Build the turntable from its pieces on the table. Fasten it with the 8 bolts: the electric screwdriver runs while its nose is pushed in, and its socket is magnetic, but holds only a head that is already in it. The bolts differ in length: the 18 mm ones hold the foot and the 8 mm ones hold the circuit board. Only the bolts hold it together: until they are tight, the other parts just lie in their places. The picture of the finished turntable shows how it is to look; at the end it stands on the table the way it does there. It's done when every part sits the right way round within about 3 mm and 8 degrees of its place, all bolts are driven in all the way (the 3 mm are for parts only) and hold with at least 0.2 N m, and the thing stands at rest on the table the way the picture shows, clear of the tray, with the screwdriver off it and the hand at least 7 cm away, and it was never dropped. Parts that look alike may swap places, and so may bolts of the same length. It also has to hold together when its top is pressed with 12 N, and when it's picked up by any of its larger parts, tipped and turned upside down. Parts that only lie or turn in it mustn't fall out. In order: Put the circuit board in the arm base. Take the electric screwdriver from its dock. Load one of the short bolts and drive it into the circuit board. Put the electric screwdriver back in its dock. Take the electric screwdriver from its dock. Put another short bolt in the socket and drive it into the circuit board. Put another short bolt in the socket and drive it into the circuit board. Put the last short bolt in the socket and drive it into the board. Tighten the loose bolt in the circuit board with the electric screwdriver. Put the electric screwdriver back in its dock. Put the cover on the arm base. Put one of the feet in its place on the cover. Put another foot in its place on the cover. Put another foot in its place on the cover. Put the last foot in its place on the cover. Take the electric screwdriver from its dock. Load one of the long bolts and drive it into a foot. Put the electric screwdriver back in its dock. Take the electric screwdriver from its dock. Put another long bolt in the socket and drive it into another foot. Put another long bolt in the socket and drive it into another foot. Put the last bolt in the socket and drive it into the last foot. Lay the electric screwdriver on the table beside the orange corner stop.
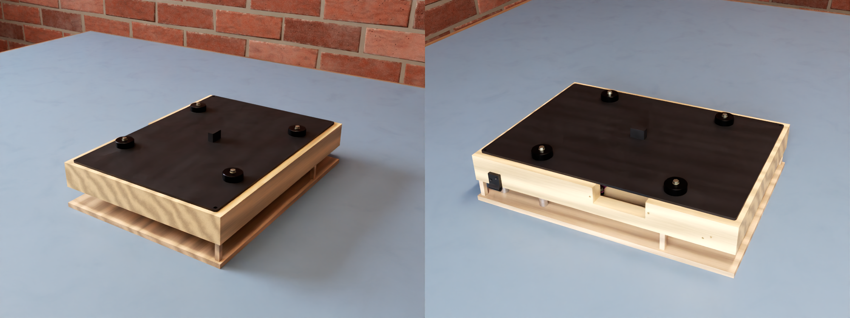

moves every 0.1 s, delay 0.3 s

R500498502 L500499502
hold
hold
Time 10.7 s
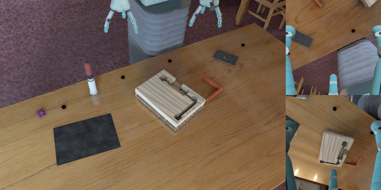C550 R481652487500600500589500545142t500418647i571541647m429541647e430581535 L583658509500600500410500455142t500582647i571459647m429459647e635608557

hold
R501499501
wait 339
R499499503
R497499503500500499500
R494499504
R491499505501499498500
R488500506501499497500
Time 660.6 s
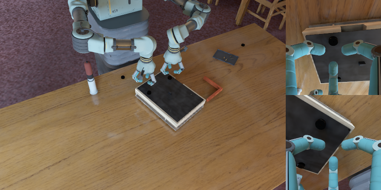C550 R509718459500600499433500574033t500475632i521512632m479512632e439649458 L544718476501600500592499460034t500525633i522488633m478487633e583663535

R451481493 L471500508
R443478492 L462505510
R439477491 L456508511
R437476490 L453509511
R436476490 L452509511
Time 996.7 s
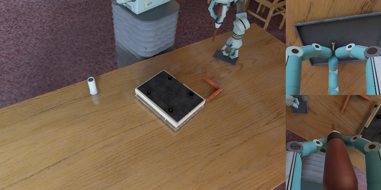C550 R600655508503600494416499446023t500480644i522515646m489505642e529604503 L649745540500600499402500519008t500513632i511494632m490494632e646655604

Rt498521488 L499499500500500500500
Rt498521488
Rt498521488
Rt498521488
Rt498521488
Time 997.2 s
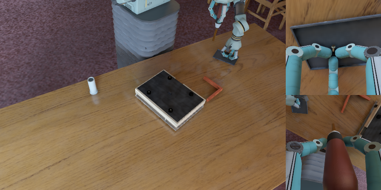C550 R600655508503600494416499446023t500480644i522515646m489505642e529604503 L649747540500600499402500519008t500513632i511494632m490494632e645657603

Rt498521488
Rt498521488
Rt498521488 L498499501
Rt498521488 L498500501
Rt498521488
Rt498521488 L499500501
Rt498521488 L499500500
Rt498521488 L499501500m499499500
Rt498521488 Lt500495500i496502500m504502500
Rt498521488
Rt498521488
Rt498521488 L498501501t500496501i496502501m504502501
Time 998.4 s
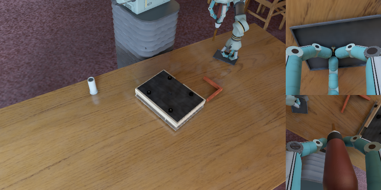C550 R600655508503600494416499446023t500480644i522515646m489505642e529604503 L649747540500600499402500519008t500512632i510494632m490494632e645657603

Rt498521488 Lt500501500i500500501m500500501
Rt498521488 Lt500499499i498501498m503502498
Rt498521488 Lt500498497i496502496m504503496
Rt498521488 Lm504502497
Rt498521488 Lt500497498
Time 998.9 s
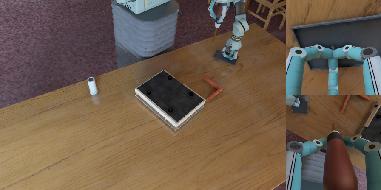C550 R600655508503600494416499446023t500480644i522515646m489505642e529604503 L649747539500600499402500519000t500508633i507496633m493496633e645657603

Rt498521488 L498501501
Rt498521488
Rt498521488
Rt498521488
Rt498521488
Rt498521488 L498497501
Rt498521488 L499493501
Rt498521488 L499484501
Rt498521488 L499475500
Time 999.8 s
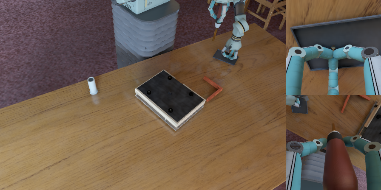C550 R600655508503600494416499446023t500480644i522515646m489505642e529604503 L649747539500600499402500519000t500508632i507496632m493496632e645657603

Rt498521488 L498469500
Rt498521488 L497468500
Rt498521488 L498471500
Rt498521488 L499476500
Rt498521488 L499484501
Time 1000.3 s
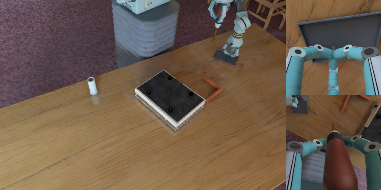C550 R600655508503600494416499446023t500480644i522515646m489505642e529604503 L649740539500600499402500519000t500508632i507496632m493496632e646653604

Rt498521488
Rt498521488
Rt498521488
Rt498521488
Rt498521488
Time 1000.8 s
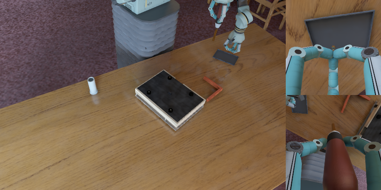C550 R600655508503600494416499446023t500480644i522515646m489505642e529604503 L649733540500600499402500519000t500508632i507496632m493496632e646649606

Rt498521488
Rt498521488
Rt498521488
Rt498521488
Rt498521488
Rt498521488
Rt498521488
Rt498521488
Rt498521488i471477477
Rt498521488
Rt498521488
Rt498521488
Rt498521488
Rt498521488
Rt498521488
Rt498521488
Rt498521488
Rt498521488
Rt498521488
Rt498521488
Rt498521488
Rt498521488i471477478
Rt498521488
Rt498521488
Rt498521488
Rt498521488
Rt498521488
Rt498521488
Rt498521488
Rt498521488
Rt498521488
Rt498521488
Rt498521488
Rt498521488
Rt498521488
Rt498521488
Rt498521488
Rt498521488
Rt498521488
Rt498521488
Rt498521488
Rt498521488
Rt498521488
Rt498521488
Rt498521488
R498497501t498521488 L498492500
R499497502500502500500t498521488 L496483499499500501500
R499497503500503500500t498521488 L492477496495499503500
R499497505500504500500t498521488 L485477493489498507500
R499497505500505500500t498521488 L479480491484497510500
R500497506500506500500t498521488 L475482489481497512500
R500497507500507500500t498521488 L473483488479497512500
R500497507500508500500t498521488 L472484487479497512500
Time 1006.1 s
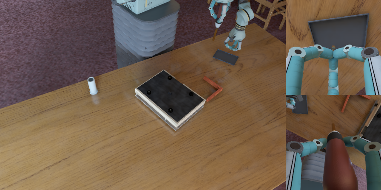C550 R600655509503600494414499448023t500480644i522515646m489505642e529604503 L648728538497600495402498518000t500508632i507496632m493496632e647647608

R500497507499509499500t498521488 L472484487478496513500
R500496508499509499500t498521488 L473484487478496513500
R500496508500509499500t498521488 L473484486478496514500
R500497508500509500500t498521488 L473485486479497514500
R500497507500509500500t498521488 L473485486479497514500
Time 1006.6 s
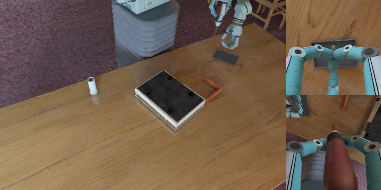C550 R601654511502600494410499457023t500480644i522515646m489505642e530604505 L637721532482593468402486516000t500508632i507496632m493496632e648651620

R500497507500509500500t498521488 L473485487479497514500
R500497506500508500500t498521488 L473485488479497514500
R500497507500507500500t498521488 L472484488479497514500
R500499506500507500500t498521488 L472484487479498514500
R500501506500506500500t498521488 L471485486479498515500
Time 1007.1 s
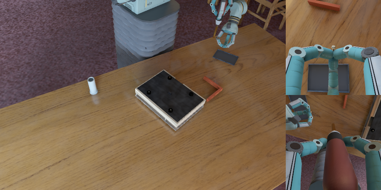C550 R602654514501600494405499469023t500480644i522515646m489505642e532604507 L626715526468574441405472517000t500508632i507496632m493496632e648659630

R499504505500505500500t498521488 L471486485479499515500
R499507504500504500500t498521488 L472487485480498515500
R498509503t498521488 L475487486481498513500
R498509502t498521488 L477488488483498512500
R497508501t498521488 L479490490485499510500i495503497m504503497
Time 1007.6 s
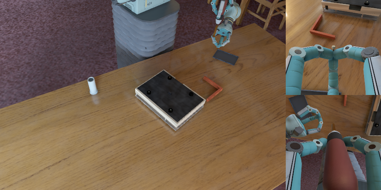C550 R603654517501600494402499478023t500480644i522515646m489505642e533604508 L615709520457547423412460524000t500508632i507496632m493496632e645669635

R497507501t498521488 L482491492487499509500t500496498m505503497
R497506500t498521488 L486493494490499507500i494503496m506503496
R498504500t498521488 L490494495492499506500t500497498i496502497m504502497
R498502500t498521488 L493495497
Rt498521488 L495496498497499502500
